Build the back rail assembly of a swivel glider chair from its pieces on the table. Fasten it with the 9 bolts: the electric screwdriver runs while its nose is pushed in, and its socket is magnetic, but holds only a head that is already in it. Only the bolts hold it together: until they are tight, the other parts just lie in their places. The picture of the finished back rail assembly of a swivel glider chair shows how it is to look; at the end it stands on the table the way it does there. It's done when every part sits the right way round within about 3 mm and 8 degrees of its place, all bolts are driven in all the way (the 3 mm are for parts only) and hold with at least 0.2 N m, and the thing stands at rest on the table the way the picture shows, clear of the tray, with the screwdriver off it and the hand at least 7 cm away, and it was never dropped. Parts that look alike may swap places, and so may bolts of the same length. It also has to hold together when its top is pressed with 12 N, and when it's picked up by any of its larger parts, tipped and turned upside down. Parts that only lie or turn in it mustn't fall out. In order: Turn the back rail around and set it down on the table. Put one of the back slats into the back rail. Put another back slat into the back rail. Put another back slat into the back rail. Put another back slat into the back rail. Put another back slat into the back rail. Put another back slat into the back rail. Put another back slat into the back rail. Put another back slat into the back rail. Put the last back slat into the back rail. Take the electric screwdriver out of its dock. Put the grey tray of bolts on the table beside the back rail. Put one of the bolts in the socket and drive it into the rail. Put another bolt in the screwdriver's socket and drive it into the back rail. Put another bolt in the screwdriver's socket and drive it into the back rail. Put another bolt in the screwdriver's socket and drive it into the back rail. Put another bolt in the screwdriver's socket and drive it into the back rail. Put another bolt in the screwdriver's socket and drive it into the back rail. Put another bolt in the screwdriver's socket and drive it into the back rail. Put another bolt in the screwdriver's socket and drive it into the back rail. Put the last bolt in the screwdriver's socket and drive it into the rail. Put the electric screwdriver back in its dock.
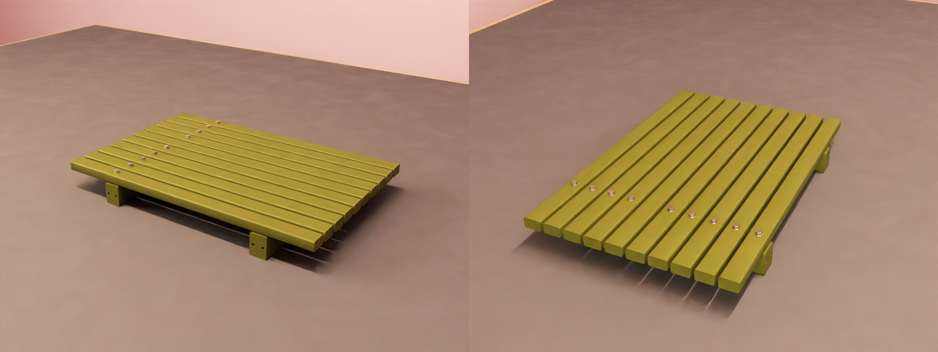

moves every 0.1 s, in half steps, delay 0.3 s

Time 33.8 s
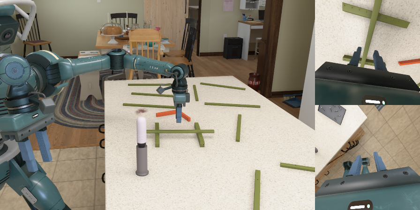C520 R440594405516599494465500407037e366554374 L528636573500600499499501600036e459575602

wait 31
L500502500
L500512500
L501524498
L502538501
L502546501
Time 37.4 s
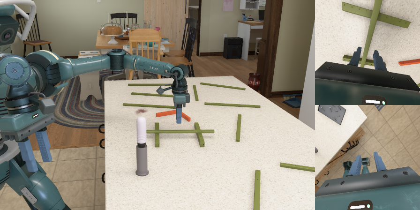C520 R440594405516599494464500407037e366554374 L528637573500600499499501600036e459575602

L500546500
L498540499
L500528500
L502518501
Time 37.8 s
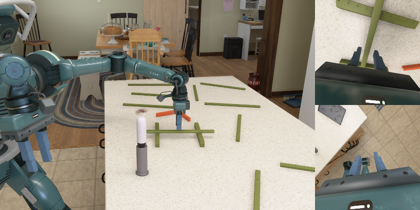C520 R440594405516599494464500407037e366554374 L528646573500600500499500600036e459577601

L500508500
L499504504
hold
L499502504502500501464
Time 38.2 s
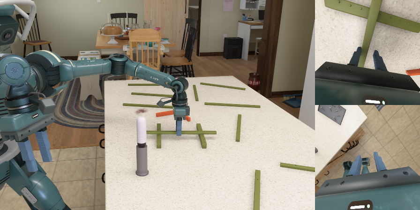C520 R440594405516599494464500407037e366554374 L528651572500600499499501600036e460580600

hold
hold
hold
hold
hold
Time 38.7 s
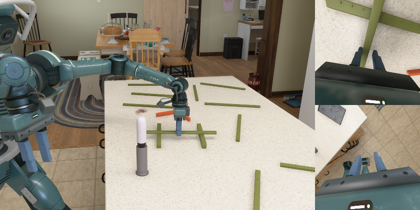C520 R440594405516599494464500407037e366554374 L528651572500600499500501600025e460580600

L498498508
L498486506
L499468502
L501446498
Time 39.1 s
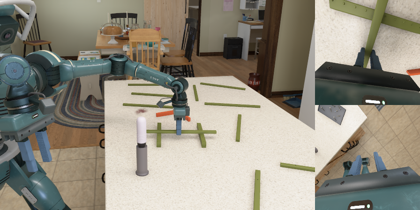C520 R440594405516599494464500407037e366554374 L528651572500600500500500600017e460580600

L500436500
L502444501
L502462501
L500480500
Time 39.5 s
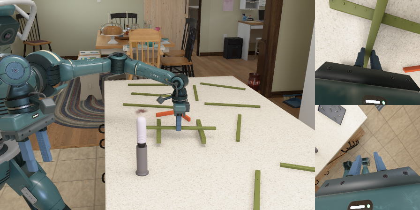C520 R440594405516599494464500407037e366554374 L528645573499600500499500600017e459578601

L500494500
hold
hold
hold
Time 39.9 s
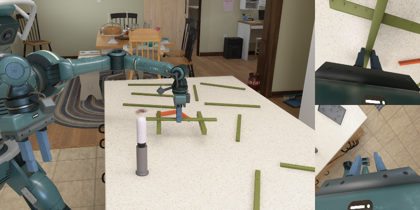C520 R440594405516599494464500407037e366554374 L528637573499600500499500600017e459575601

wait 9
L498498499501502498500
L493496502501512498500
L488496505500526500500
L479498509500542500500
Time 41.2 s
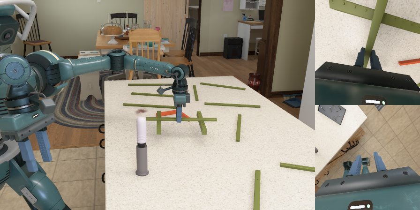C520 R440594405516599494464500407037e366554374 L528637573500600500499500600017e459575601

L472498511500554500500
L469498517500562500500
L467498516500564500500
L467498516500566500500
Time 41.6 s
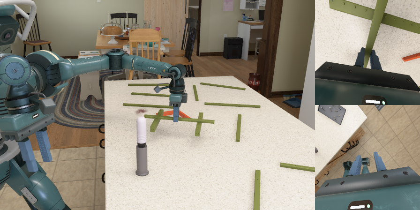C520 R440594405516599494464500407037e366554374 L524637575500600500524500597017e457575604

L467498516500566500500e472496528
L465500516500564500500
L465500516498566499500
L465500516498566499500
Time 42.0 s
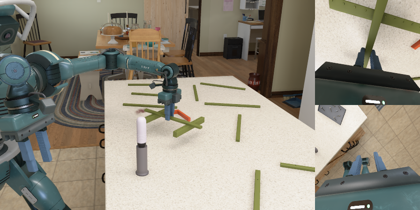C520 R440594405516599494464500407037e366554374 L517636578500600500568500573017e451576610

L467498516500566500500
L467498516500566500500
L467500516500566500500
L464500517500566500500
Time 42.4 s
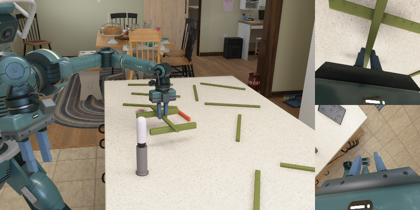C520 R440594405516599494464500407037e366553374 L509637582500600500595500530017e444576616

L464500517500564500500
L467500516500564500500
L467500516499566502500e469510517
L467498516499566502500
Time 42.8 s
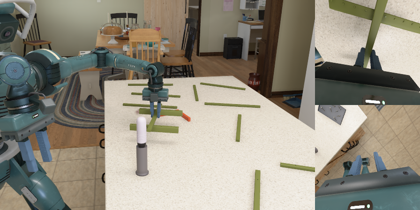C520 R440594405516599494464500407037e366553374 L502637585500600500598500479017e437577621

L465498514498566499500
L465498514498566499500
L465502516499564502500e468508512
L467504516499562502500
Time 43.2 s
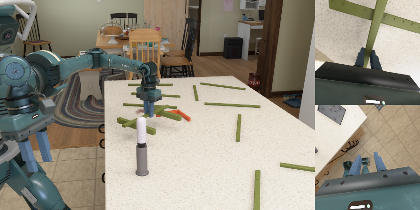C520 R440594405516599494464500407037e366554374 L495637589500600500574500433017e430578625

L470506513500558500500
L477518508500542500500
L486532507499526502500e489506503
Re500496500 L493538504499512502500
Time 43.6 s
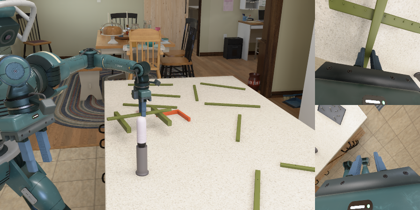C520 R440594405516599494464500407037e366555374 L487638592500600500534500406017e422579628

L498538501e502504499
Re501496498 L500526500
L500516500499500502500e502506499
Re498494499
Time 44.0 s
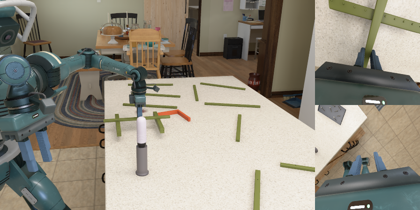C520 R440593405516599494465500407037e367555374 L484645593500600500517500401017e418579629

L498500499e500508500
hold
hold
hold
